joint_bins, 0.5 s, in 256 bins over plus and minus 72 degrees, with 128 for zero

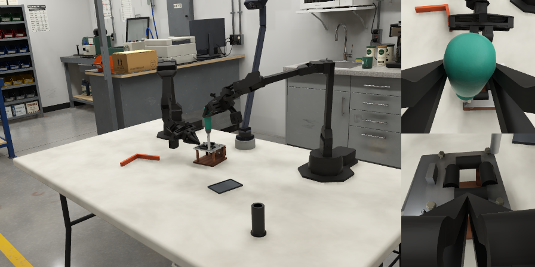R joints 45 16 122 95 46 -130, 271 -52 83, -14 87 -47, 99 16 0, 0. L joints 51 -2 105 43 38 122, 293 45 232, 9 -78 -62, -99 -11 -1, 34. Camera 1430 1217 632, -65 -70 -28, -72 69 -6

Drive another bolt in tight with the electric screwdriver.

128 128 128 128 128 128 0 128 129 126 126 129 131 93
